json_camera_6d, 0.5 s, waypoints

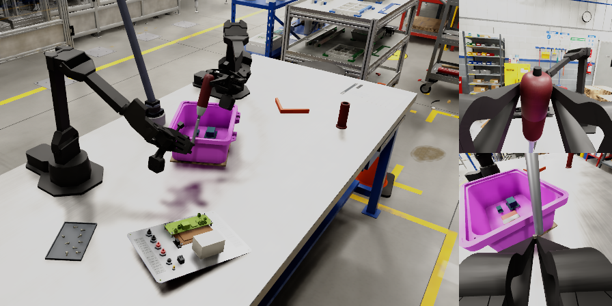R -138 -29 1447, 44 15 89, 80 37 -46, 2. L -71 -228 1412, -61 25 -75, -79 -33 52, 35. Camera 852, 3 -86 -52
{"right": {"position": [-0.138, -0.029, 1.447], "rotation": [0.401, -0.915, -0.043, 0.804, 0.374, -0.462], "gripper": 0.002}, "left": {"position": [-0.071, -0.228, 1.412], "rotation": [0.119, -0.911, -0.396, -0.785, -0.330, 0.524], "gripper": 0.035}}

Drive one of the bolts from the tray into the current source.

{"right": {"position": [-0.138, -0.028, 1.448], "rotation": [0.403, -0.914, -0.043, 0.803, 0.376, -0.461], "gripper": 0.000}, "left": {"position": [-0.073, -0.226, 1.413], "rotation": [0.120, -0.909, -0.400, -0.784, -0.334, 0.524], "gripper": 0.025}}
